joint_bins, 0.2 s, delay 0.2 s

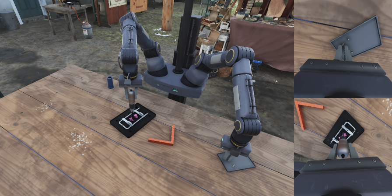R joints -13 47 15 65 -30 79 2, 562 -60 956, 0 0 -100, 52 -86 0, 34. L joints 21 50 -13 64 -9 58 -19, 545 469 784, 0 -1 -100, -8 100 -1, 7. Torso joints 455. Base. Camera 1104 316 1474, -69 -36 -63, -48 88 2

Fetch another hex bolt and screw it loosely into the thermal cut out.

128 129 128 129 128 126 128 0 128 128 128 128 128 128 128 20 128 128 128 128
